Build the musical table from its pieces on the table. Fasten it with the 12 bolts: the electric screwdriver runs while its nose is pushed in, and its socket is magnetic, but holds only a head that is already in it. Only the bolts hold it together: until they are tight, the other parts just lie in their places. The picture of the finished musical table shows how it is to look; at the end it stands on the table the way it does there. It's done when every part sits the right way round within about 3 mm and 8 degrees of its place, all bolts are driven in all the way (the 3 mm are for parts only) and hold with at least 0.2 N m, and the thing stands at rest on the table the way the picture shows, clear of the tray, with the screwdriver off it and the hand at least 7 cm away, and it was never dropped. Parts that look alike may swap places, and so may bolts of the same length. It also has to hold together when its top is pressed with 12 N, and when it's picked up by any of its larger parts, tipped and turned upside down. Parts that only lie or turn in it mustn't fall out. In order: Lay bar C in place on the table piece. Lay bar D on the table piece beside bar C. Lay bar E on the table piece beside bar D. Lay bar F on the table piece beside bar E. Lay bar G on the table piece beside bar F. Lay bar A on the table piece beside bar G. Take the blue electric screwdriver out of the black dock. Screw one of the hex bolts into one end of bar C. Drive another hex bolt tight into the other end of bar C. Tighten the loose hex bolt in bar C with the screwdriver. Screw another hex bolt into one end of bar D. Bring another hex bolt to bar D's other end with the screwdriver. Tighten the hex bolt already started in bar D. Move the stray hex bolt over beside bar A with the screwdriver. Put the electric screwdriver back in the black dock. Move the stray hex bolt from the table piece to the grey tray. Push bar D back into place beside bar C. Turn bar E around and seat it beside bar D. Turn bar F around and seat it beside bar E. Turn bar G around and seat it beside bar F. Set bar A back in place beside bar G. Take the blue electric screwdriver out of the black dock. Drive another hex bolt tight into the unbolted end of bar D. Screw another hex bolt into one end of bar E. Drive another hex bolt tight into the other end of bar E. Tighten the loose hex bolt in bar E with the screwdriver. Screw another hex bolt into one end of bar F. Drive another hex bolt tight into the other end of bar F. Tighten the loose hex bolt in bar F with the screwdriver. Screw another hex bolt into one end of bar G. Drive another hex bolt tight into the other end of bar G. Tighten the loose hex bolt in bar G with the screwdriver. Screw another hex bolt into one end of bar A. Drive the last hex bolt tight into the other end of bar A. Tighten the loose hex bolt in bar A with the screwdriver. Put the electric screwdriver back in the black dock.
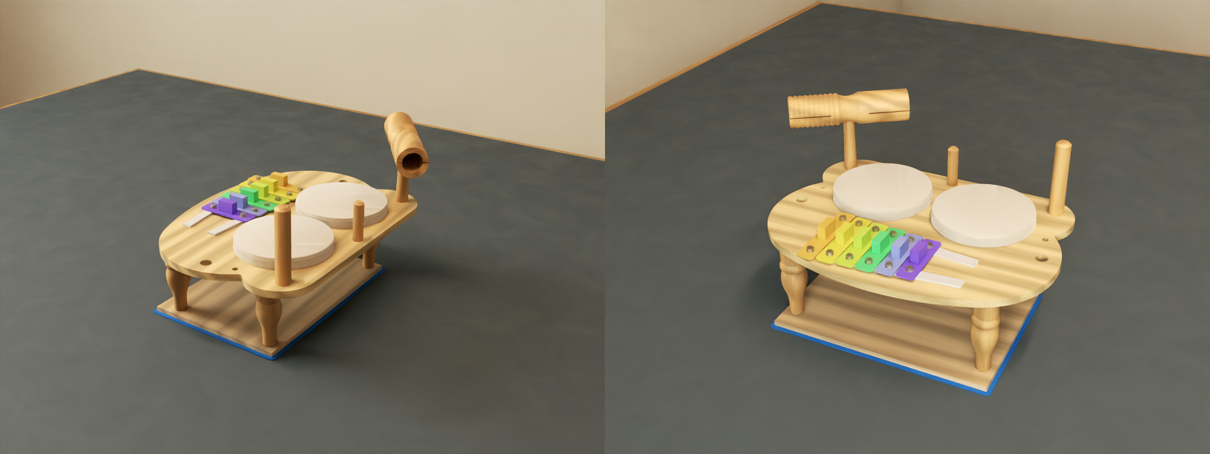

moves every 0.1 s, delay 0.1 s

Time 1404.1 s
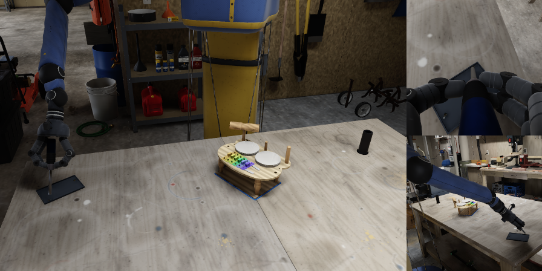C530 R361675495497574433400498502015t500479658i515516660m485516660e341553645

R516512514479518503500
R517513512480517505500
R517512510481516506500
R516513509483515506500e534552489
R513512507486513506500
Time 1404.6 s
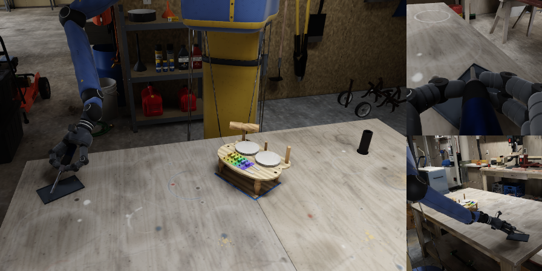C530 R368681501470546417406499534015t500479658i515516660m485516660e351574652

R511510503490511505500
R508506501493508504500
hold
hold
hold
